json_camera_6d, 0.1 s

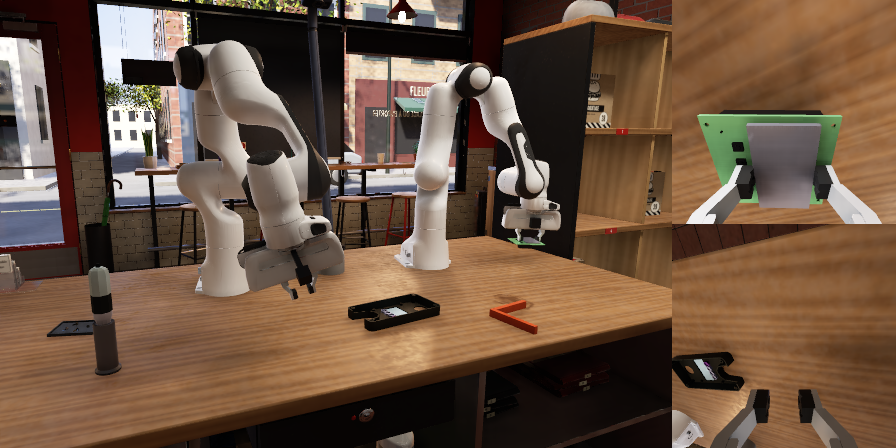R -69 135 927, 23 93 28, -93 29 -21, 24. L 715 51 1675, -3 98 18, 100 4 -4, 48. Camera 451, 0 -98 -18
{"right": {"position": [-0.069, 0.135, 0.927], "rotation": [0.281, 0.211, -0.936, -0.932, 0.293, -0.214], "gripper": 0.024}, "left": {"position": [0.715, 0.051, 1.675], "rotation": [0.047, -0.178, 0.983, 0.998, 0.039, -0.040], "gripper": 0.048}}

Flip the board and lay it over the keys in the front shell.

{"right": {"position": [-0.046, 0.127, 0.942], "rotation": [0.085, 0.335, -0.938, -0.908, 0.415, 0.066], "gripper": 0.024}, "left": {"position": [0.688, 0.035, 1.640], "rotation": [0.024, -0.146, 0.989, 0.992, 0.123, -0.006], "gripper": 0.038}}
